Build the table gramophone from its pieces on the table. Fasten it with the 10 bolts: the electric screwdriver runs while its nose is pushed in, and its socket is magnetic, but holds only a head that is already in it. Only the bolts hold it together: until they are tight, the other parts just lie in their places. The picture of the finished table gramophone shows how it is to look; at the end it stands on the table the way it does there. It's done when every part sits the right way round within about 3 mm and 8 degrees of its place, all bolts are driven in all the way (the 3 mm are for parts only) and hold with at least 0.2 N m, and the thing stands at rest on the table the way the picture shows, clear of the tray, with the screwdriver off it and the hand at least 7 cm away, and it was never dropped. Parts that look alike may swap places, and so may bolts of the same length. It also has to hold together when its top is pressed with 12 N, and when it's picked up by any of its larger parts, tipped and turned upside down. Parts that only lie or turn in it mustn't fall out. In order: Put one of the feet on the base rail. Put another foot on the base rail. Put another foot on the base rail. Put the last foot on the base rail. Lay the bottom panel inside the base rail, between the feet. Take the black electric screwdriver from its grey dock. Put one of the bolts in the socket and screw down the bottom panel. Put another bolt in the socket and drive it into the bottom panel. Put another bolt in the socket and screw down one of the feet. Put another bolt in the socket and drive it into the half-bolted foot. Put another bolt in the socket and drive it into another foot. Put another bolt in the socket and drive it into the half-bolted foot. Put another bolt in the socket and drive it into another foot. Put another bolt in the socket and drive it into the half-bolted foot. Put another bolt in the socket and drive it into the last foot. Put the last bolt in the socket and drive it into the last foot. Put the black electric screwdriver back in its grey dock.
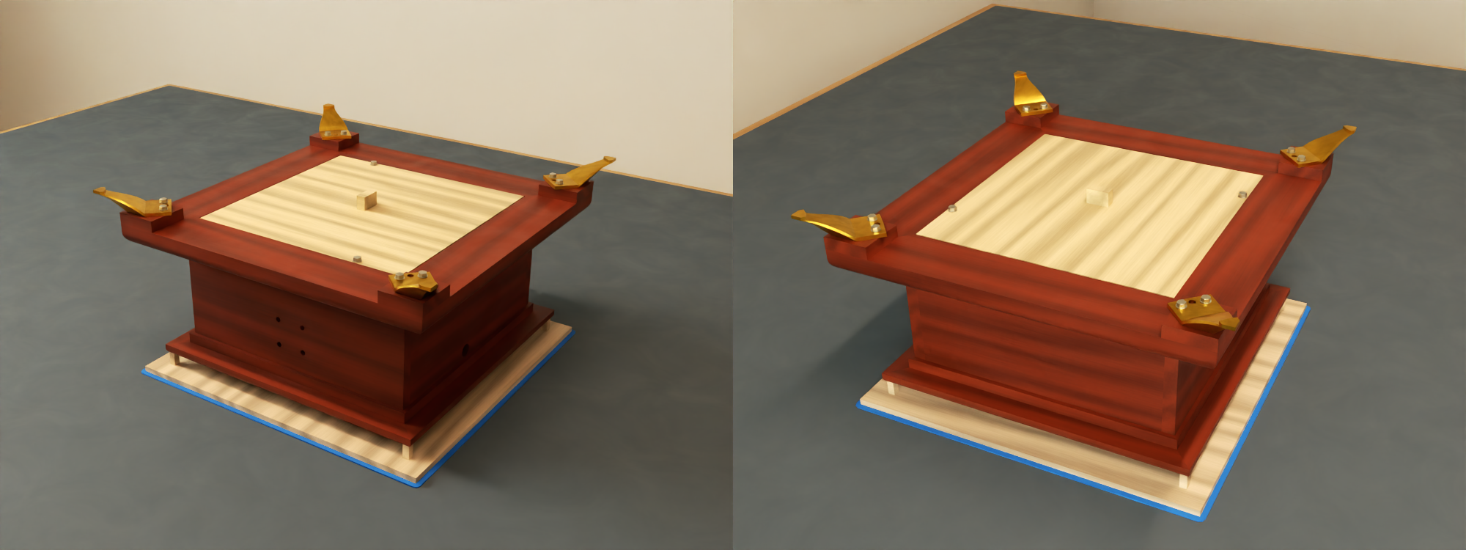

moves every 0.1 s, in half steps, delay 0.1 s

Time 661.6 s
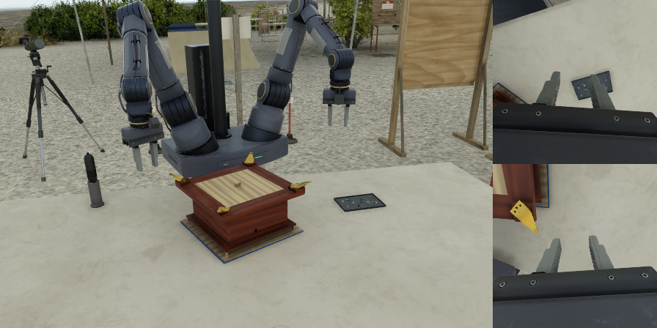C522 R419609533501600500421501439041e412506598 L580604605500600501598500480042e555506668

R402486532499546502500
R399484540499546502500
R402482548500548500500
R408482553502550501504
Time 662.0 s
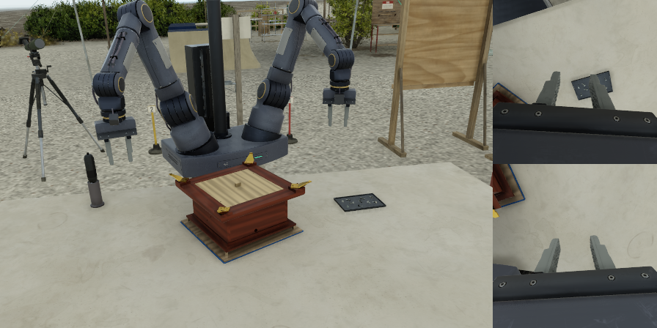C522 R398606541501600499405501470044e411505606 L580604605500600501598500480042e555506668

R414482559502550501500
R417484561499550502500
R419488567499552502500
R423494571500556500504
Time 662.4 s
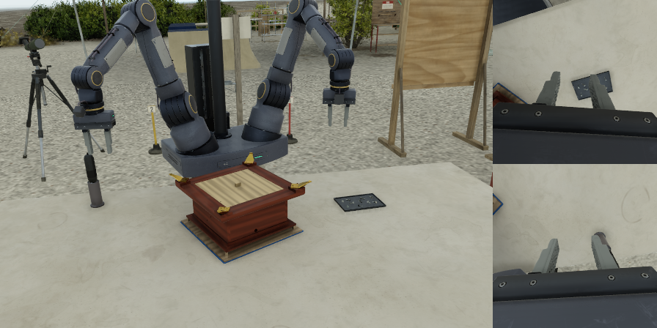C522 R380602554500600499400500507048e413504613 L580604605500600501598500480042e555506668

R430502575500560500500
R438510577502560501500
R448516576502560501500
R458520566500554500503
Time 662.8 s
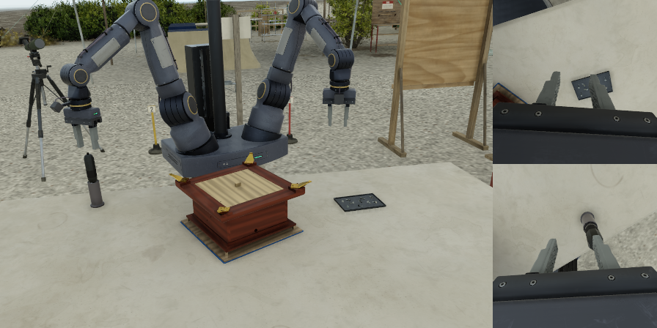C522 R366604570500600499413500549052e415504615 L580604605500600501598500480042e555506668

R472520546500540500500
R482516527502524501500
R493510512502510501500
R499506506
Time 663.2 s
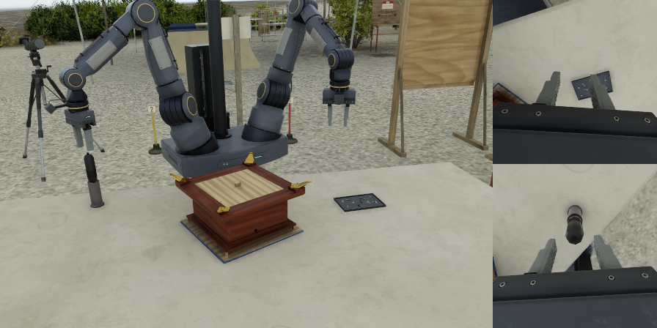C522 R362608576500600500425500566055e415504612 L580604605500600501598500480042e555506668

hold
hold
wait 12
R500504500500504500500
R500508500500510500500
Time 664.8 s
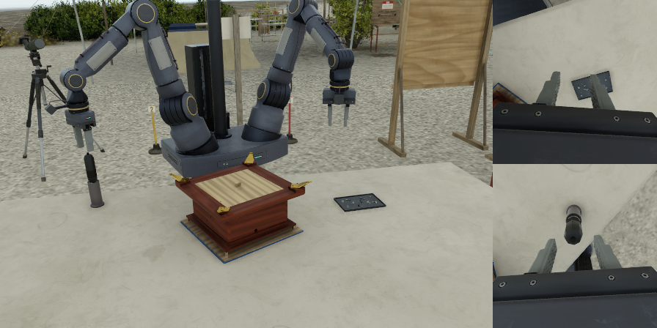C522 R362608577500600500425500566055e415504612 L580604605500600501598500480042e555506668

R502520501500522500500
R504534500500536500500
R504546500500540500500
R502552501497536501500
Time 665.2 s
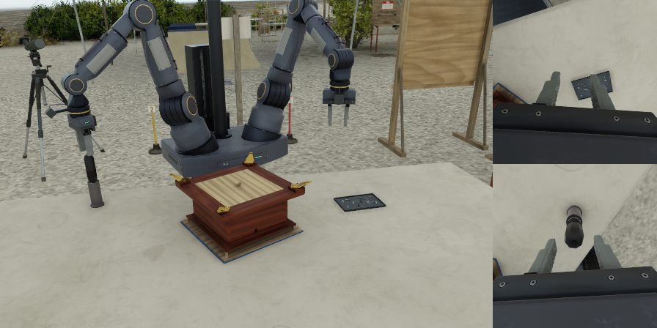C522 R362614576500600500439500579055e413505606 L580604605500600501598500480042e555506668

R499556502499526502500
R501554503500514500495
R501546503
R501536503500500500490
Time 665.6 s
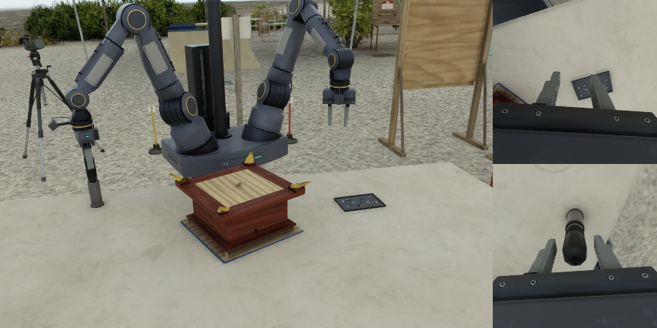C522 R363626577500600500453500588055e409508596 L580604605500600501598500480042e555506668

R501526503
R502518501499500502496
R502512501
R500506500500500500460
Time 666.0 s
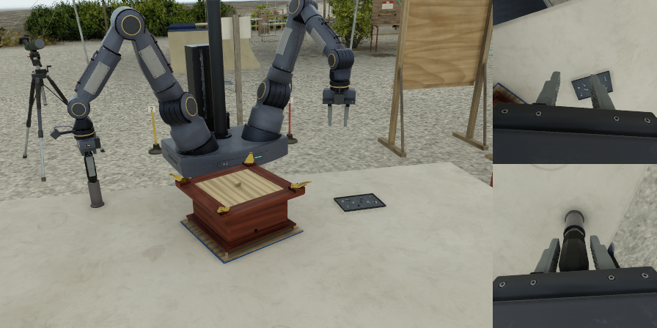C522 R363631577499600500453500588044e408510591 L580604605500600501598500480042e555506668

R500502500500500500460
R499500502500500500490
R499500502498500499490
R499500502500500500490
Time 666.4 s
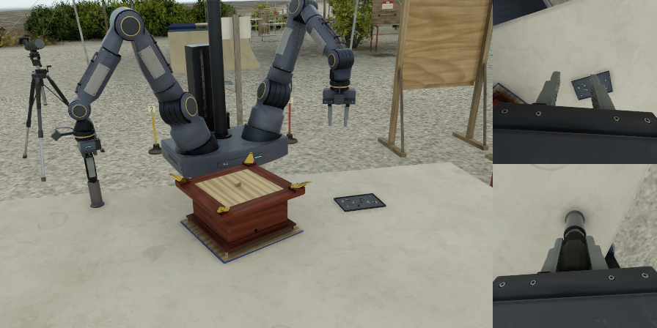C522 R363632577499600500453500588031e407510591 L580604605500600501598500480042e555506668

hold
hold
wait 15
L499500502500500500503
R500498500 L500500500500496500500
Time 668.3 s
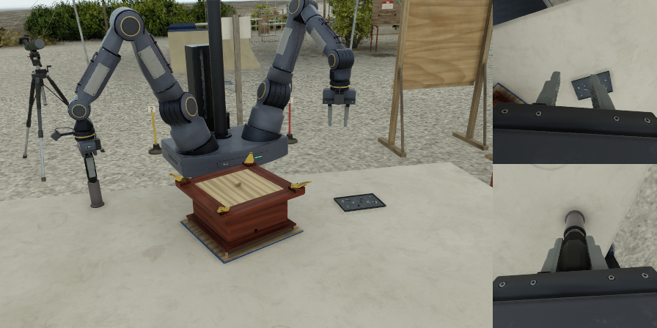C522 R363632577500600500453500588031e407510591 L580604605500600501598500480042e555506668

R500494500 L501502498500490500496
R500482500 L501510494500476500500
R499468502 L501520487500458500491
R502454501 L500530479499436502500
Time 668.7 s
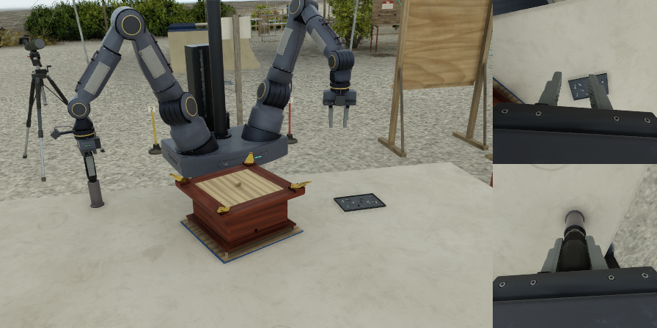C522 R363628577499600500453500588031e409509594 L580606603500600501600500497033e556506665

R502444501 L501536473497420501494
R500440500 L501540473500414500500
R500442500 L500540472500412500495e504504440
R500442500 L501540470500412500500
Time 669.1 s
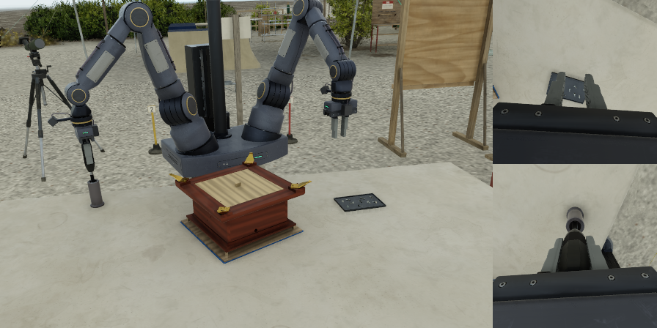C522 R363617576499600500453500588031e413505606 L581615597499600501583500556022e558507654

R503440499 L500542468498408499495
R507444492498498499500 L501542470498410499500
R512448479498496499500 L502540471500410500495
R524454461500494500500 L502540471500410500500
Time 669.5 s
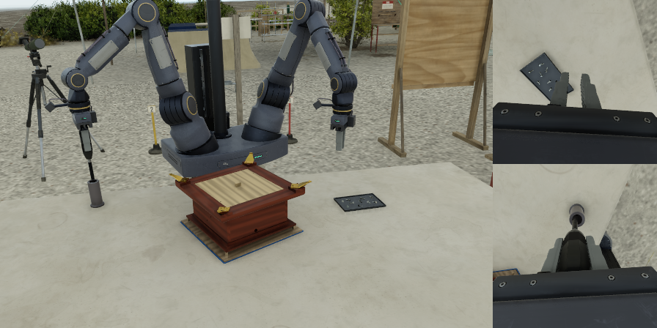C522 R364605574500600499452501588031e416503615 L581624590499600501530500595012e558509640

R538458441500492500500 L502540469500412500497
R548464431500492500500 L500534475498422499500
R556464430500492500500 L502528480498434499500
R560464431500490500500 L501520489498454499500
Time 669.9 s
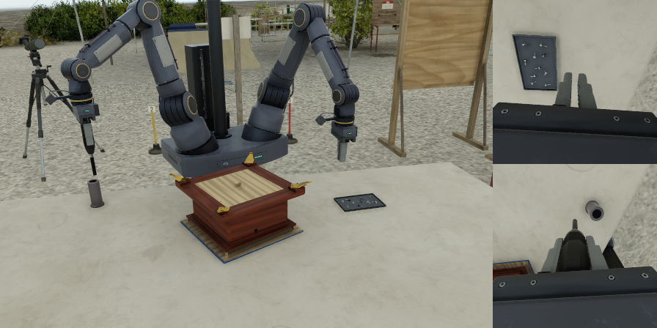C522 R374597560499600500447500585031e415503617 L581631585499600501473499596009e555513628

R561464433498490499500 L501510494500474500500
R565464438498490499500 L499502497500488500500
R569464443499490497500
R574462446498490499500
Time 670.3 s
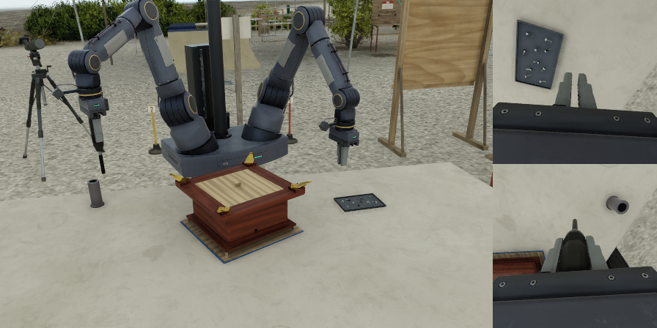C522 R388590546500600500440500580031e413504615 L581633584499600501461499592009e554514626

R577462449500490500500
R578464452500490500500
R579468453500490500500
R579466453498488499500
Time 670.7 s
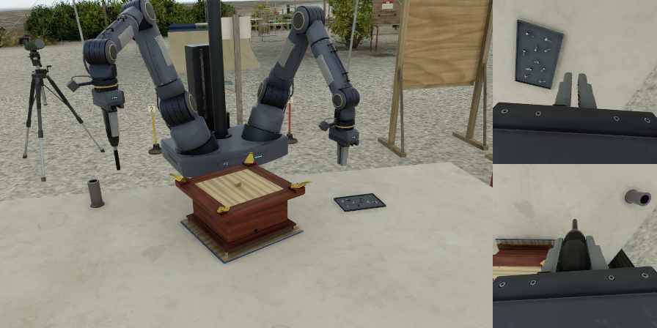C522 R405583535499600500435500576031e412505611 L581633584500600501461499592009e554514626

R578464455499488497500
R571464460499490497500
R560470463500492500500
R540480474
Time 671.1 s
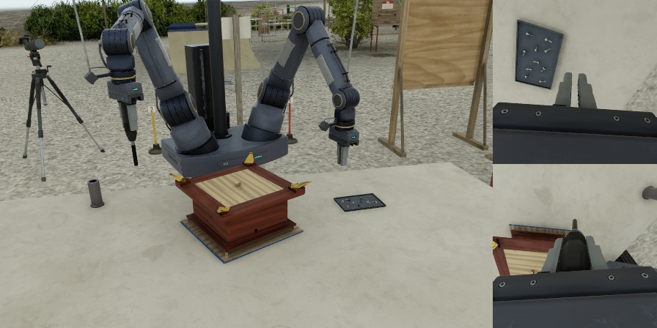C522 R420576526500600500429500571031e411505603 L581633584499600501461499592009e554514626

R523488488500498500500
R508492498498498499500
hold
hold
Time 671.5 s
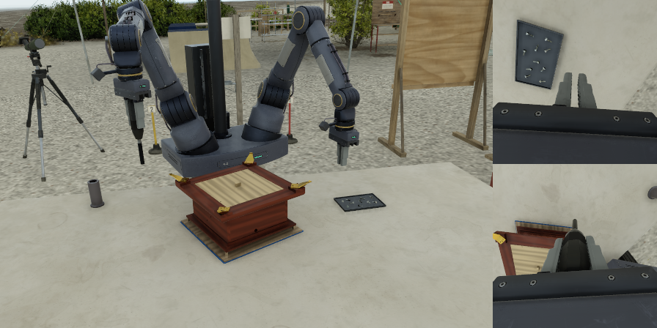C522 R423575524500600499428501570031e412506601 L581633584499600501461499592009e554514626

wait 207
L501500503
L502502501500504500500
L506508497500510500500
L519520488498524499500
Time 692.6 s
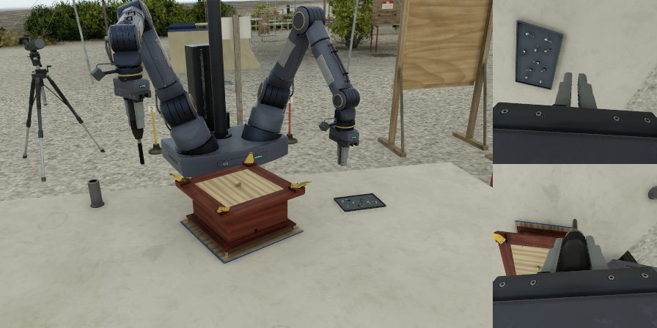C522 R423575524500600499428501570031e412506601 L582634583500600501464499593009e555515625

L532534477498540499503
L547548467500558500503
L556558458500570500503
L557560456498570499503
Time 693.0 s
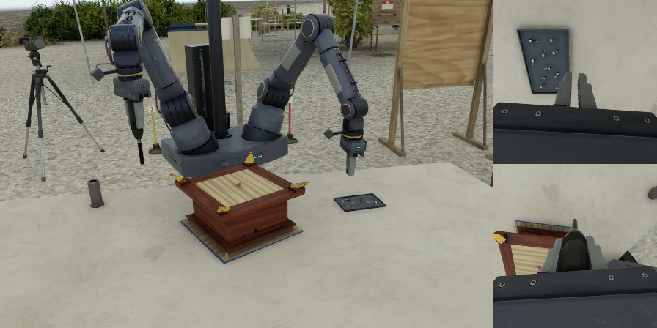C522 R423575524500600499428501570031e412506601 L591643576500600501502499600012e565524618

L553562459498568499496
L537550471499550497500
L524536482499532497500
L512522491498518499500
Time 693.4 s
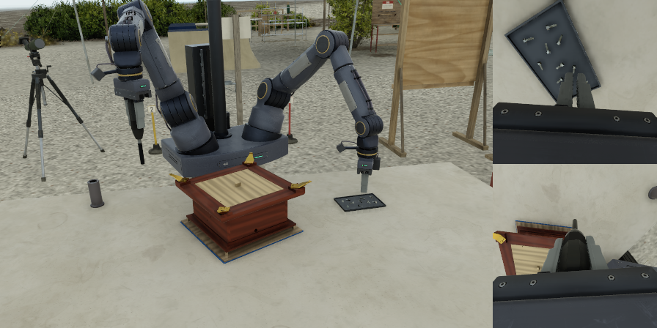C522 R423575524500600499428501570031e412506601 L600655569501600500540500592005e573535613

L505512496
L500504500
hold
hold
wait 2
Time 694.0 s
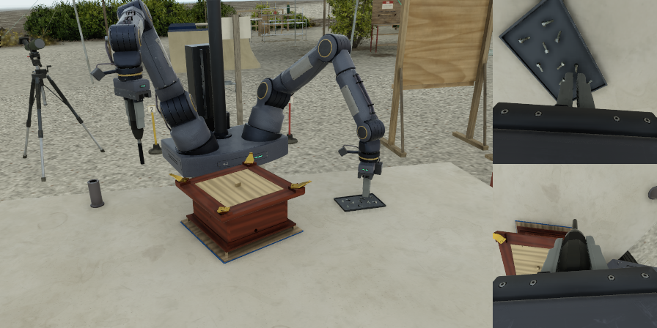C522 R423575524500600499428501570031e412506601 L600656568501600500542500591005e574537612

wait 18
L499500502
L498504503500496500500
L499510506500492500500
L499514506500490500500
L499514506500492500500
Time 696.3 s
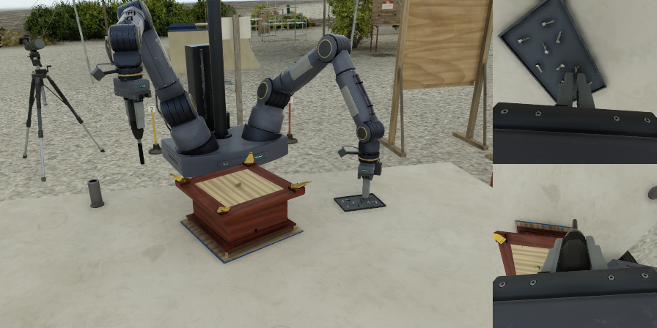C522 R423575524500600499428501570031e412506601 L600658569501600500539500592005e574538611

L498512503
L496508502
L496504502
L496502502
